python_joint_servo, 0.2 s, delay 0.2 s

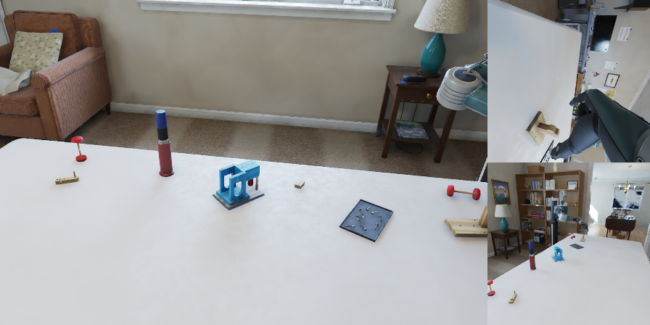R joints 73 51 -92 117 13 -99 37, 549 -264 107, 14 -81 -57, 98 17 0, 62, tips 15 -6 125, 15 99 126, 6 44 75, -10 40 66, -22 39 60. Torso joints 614. Base. Camera 1443 -868 662, -85 -13 -51, -16 99 1
arm.servo_j([1.268, 0.888, -1.600, 2.043, 0.219, -1.731, 0.651])
arm.gripper.move(0.062)
arm.move_thumb(0.015, -0.006, 0.125)
arm.move_index(0.015, 0.099, 0.126)
arm.move_middle(0.006, 0.044, 0.075)
arm.move_ring(-0.010, 0.040, 0.066)
arm.move_little(-0.022, 0.039, 0.060)
torso.move(0.614)
base.move(0.000, 0.000, 0.000)

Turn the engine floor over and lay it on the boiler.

arm.servo_j([1.199, 0.891, -1.666, 1.964, 0.142, -1.644, 0.730])
arm.gripper.move(0.020)
arm.move_thumb(0.016, 0.026, 0.124)
arm.move_index(0.017, 0.067, 0.125)
arm.move_middle(0.006, 0.044, 0.071)
arm.move_ring(-0.010, 0.040, 0.063)
arm.move_little(-0.021, 0.039, 0.057)
torso.move(0.612)
